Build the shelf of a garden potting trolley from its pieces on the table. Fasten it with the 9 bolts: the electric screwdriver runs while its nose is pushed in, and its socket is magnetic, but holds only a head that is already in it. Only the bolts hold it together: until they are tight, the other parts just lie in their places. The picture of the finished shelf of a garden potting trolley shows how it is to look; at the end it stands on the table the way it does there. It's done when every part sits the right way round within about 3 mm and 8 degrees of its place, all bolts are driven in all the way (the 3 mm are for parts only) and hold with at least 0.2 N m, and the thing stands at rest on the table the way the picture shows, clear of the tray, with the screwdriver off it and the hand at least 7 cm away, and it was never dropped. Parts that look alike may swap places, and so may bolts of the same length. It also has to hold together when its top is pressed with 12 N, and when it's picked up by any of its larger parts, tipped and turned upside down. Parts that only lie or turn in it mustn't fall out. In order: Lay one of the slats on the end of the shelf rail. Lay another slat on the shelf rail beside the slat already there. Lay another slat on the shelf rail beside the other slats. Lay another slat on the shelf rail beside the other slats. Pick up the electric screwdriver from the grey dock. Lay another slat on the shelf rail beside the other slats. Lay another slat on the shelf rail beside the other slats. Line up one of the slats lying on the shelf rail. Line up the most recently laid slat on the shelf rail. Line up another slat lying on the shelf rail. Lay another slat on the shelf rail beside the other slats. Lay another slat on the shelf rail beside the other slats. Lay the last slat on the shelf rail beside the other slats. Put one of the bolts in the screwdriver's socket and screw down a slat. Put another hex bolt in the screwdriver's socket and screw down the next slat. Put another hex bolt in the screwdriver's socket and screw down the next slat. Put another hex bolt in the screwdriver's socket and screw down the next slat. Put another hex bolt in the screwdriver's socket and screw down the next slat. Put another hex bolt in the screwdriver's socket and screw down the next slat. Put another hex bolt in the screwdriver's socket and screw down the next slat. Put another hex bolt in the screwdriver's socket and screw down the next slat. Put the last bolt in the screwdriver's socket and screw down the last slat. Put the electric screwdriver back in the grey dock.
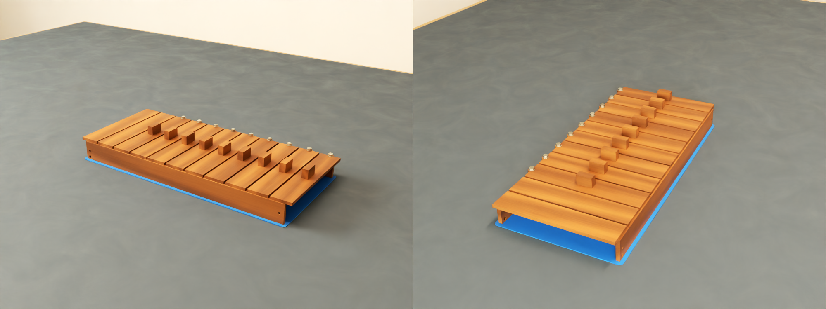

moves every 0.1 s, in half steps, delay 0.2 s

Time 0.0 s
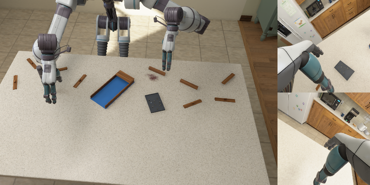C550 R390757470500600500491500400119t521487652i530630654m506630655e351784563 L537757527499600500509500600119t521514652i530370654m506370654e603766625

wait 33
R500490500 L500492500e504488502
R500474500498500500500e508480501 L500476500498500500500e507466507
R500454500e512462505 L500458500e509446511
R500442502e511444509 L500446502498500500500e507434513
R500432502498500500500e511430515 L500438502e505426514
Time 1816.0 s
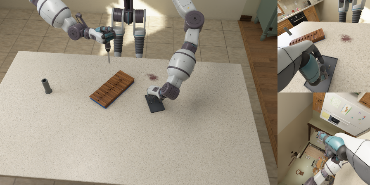C550 R472711535595487527527500404000t586616598i532547583m507543573e334676610 L526832514511598517582500443001t524457633i527426635m509446593e579731577

L500506500500500498500
L500500500
hold
hold
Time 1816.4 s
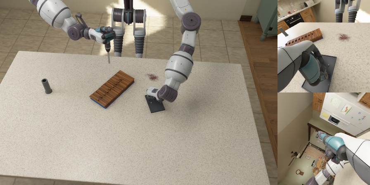C550 R473711535595487527527500404000t586616598i532547583m507543573e334676610 L526835515513598518580500440001t524457633i527426635m509446593e576732576

hold
hold
hold
hold
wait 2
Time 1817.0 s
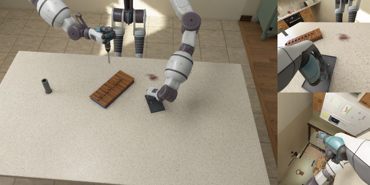C550 R472711535595487527527500404000t586616598i532547583m507543573e334676610 L526835515513598518580500440001t524457633i527426635m509446593e576732576

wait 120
Lt500501500i500499500
L504504506
L507508509
L509512513500498500500
L507512511
L505512508
L502510504
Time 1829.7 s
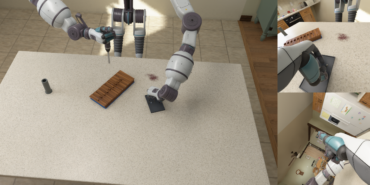C550 R472711535595487527527500404000t586616598i532547583m507543573e334676610 L527836516513598518580500441002t524458633i527425635m509446593e577733577

L500510500
L500508500
L500504500
hold
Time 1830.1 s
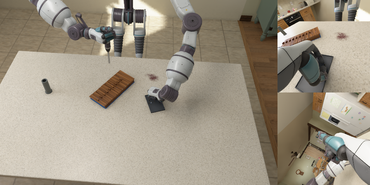C550 R472711535595487527527500404000t586616598i532547583m507543573e334676610 L528839517513598518581500441002t524458633i527425635m509446593e577734578

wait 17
L500502500
hold
hold
hold
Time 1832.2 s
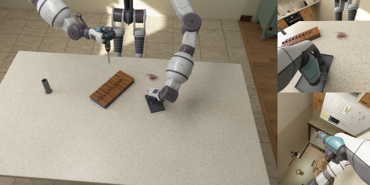C550 R472711535595487527527500404000t586616598i532547583m507543573e334676610 L528840517513598518581500441002t524458633i527425635m509446593e577735578

Lt500501501
hold
hold
hold
hold
Lt500501501
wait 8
Lt500501501
Lt500501502
hold
hold
hold
hold
Lt499502501
hold
hold
hold
hold
Lt500499500i500502500
Lt500495500i500505500
hold
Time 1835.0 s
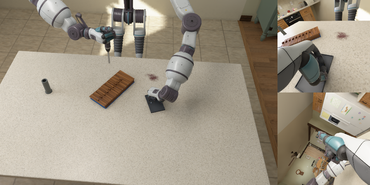C550 R472711535595487527527500404000t586616598i532547583m507543573e334676610 L528839517513598518581500441002t524458633i527425635m509446593e577735578

Lt500496500i501505500
Lt500497500i501505500
Lt500497500i501505500
Lt500497500i500503500
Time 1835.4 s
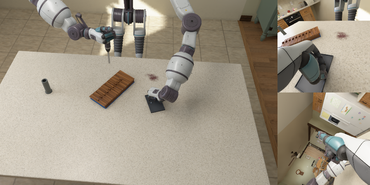C550 R472711535595487527527500404000t586616598i532547583m507543573e334676610 L528840517513598518581500441000t524453633i527431635m509446593e577735578

Lt500497500
Lt500500499i500502499
Lt500498499i501504498m500500498
Lt500496498i501506497m500501496
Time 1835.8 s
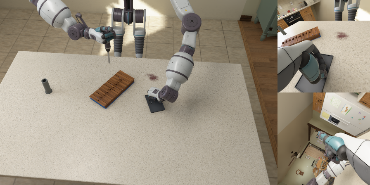C550 R472711535595487527527500404000t586616598i532547583m507543573e334676610 L528840517513598518581500441000t524451633i528434636m509446593e577735578

Lt501495498
Lm500500496
Lm500500496
Lm500500496
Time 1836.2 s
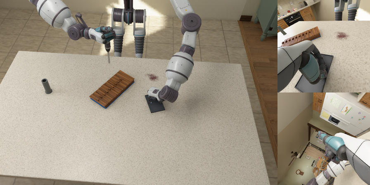C550 R472711535595487527527500404000t586616598i532547583m507543573e334676610 L528840517513598518581500441000t524451633i528436635m509447589e577735578

Lm500500496
Lm500500496
Lm500500496
Lm500500497
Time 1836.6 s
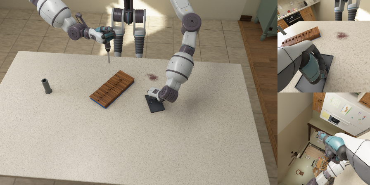C550 R472711535595487527527500404000t586616598i532547583m507543573e334676610 L528840517513598518581500441000t524451633i528436635m509446584e577735578

Lt501496498i501504498m500499497
Li501503498
Lt500497499i500503499m500498499
L500494500t500498499i500502499m500499501
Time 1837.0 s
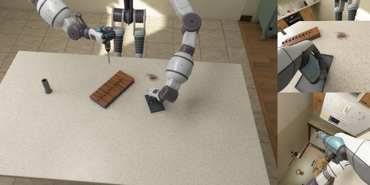C550 R472711535595487527527500404000t586616598i532547583m507543573e334676610 L528840517513598518581500441000t524451633i528436635m509446580e577735578

L500486500m500500503
L498478496
L496474494i500501499m500501503
L496476496t500499499m500500503e504482496
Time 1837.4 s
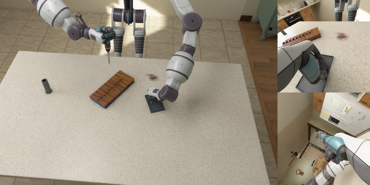C550 R472711535595487527527500404000t586616598i532547583m507543573e334676610 L528838517513598518581500441000t524451633i528436635m509445581e578734578

L496482496
L498490498m500500502
Li500501500
Lm500500501
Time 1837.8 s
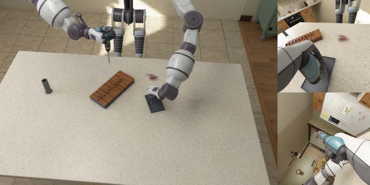C550 R472711535595487527527500404000t586616598i532547583m507543573e334676610 L527833516513598518581500441000t524452633i528435635m509445584e579731577

Lm500500501
hold
hold
hold
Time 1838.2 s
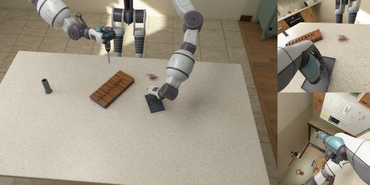C550 R472711535595487527527500404000t586616598i532547583m507543573e334676610 L527833516513598518581500441000t524452633i528435635m509445585e579731577

hold
hold
Lm500500501
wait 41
L500494500
L498470500
L496452502496504498500
L492456505488512495500
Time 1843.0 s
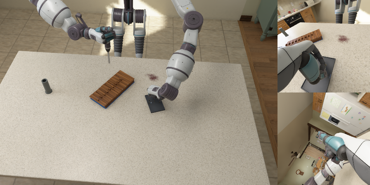C550 R472711535595487527527500404000t586616598i532547583m507543573e334676610 L527833516513598518581500441000t524452633i528435635m509445586e579731577

L487476509481520492500
L483486509479524488500e520466496
L483488509477526488500
L481488510477526488500
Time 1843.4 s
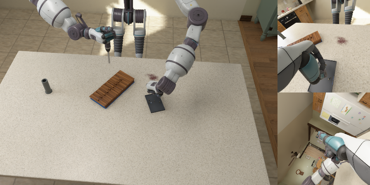C550 R473711535595487527527500404000t586616598i532547583m507543573e334676610 L526825517518598508575492435000t524452633i528435635m509445586e585725578

L483488509477526490500
L483488509475526490500
L485490511477524488500
L483488509477524488500
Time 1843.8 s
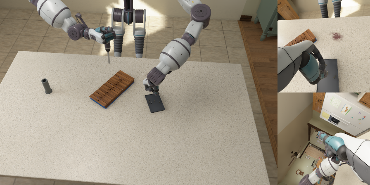C550 R472711535595487527527500404000t586616598i532547583m507543573e334676610 L522822517526595486560472425000t524452633i528435635m509445586e588718577

L483490509477526488500e504474498
L483492509475526490500
L483490509475526490500
L485492513477526488500
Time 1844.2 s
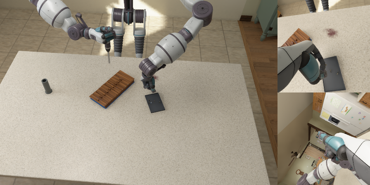C550 R472711535595487527527500404000t586616598i532547583m507543573e334676610 L519820519530588463541454422000t524452633i528435635m509445586e590714576

L485490509477526488500
L485490507477526488500
L485492509477524488500
L485492509475524488500
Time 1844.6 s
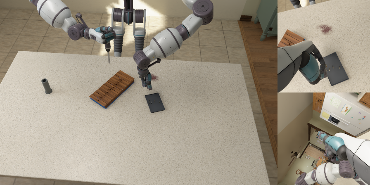C550 R473711535595487527527500404000t586616598i532547583m507543573e334676610 L515817520527577442521437426000t524452633i528435635m509445586e590710576

L487492509475526488500e494488495
L487492509475526488500
L487492509475526488500
L487494509477526488500
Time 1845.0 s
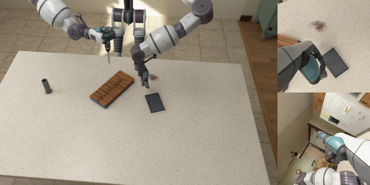C550 R472711535595487527527500404000t586616598i532547583m507543573e334676610 L512815521521562425501423437000t524452633i528435635m509445586e589708575

L487492507477526488500
L487492507475524488500
L489494507475524488500
L489494507475526488500
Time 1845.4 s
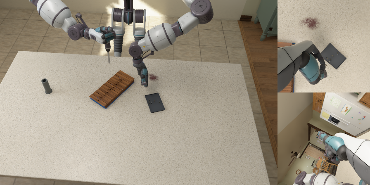C550 R472711535595487527527500404000t586616598i532547583m507543573e334676610 L509813522509546412483413453000t524452633i528435635m509445586e588708574

L489494507475526488500
L489494507475526488500
L489494507475526488500
L489494507475526490500t501499500e511528511
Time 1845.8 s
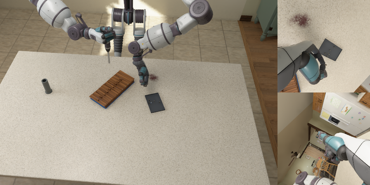C550 R472711535595487527527500404000t586616598i532547583m507543573e334676610 L505810522495528404468409475000t524452633i528435635m509445586e587709574

L488494505475526490500e520538520
L492494505475526488500e524544526
L490490503475526488500e524536526
L490494505475526488500t500498499e527540530
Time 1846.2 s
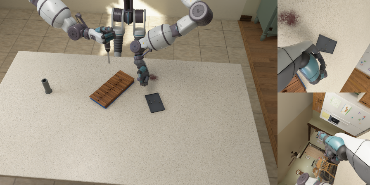C550 R472712535595487527527500404000t586616598i532547583m507543573e334676610 L502809523478512403458409499000t524452633i528435635m509445586e588714576

L490492503475526488500e522530524
L492494503475526488500e520524522
L490494503475526488500e524528526
L490492501475526490500e527528530
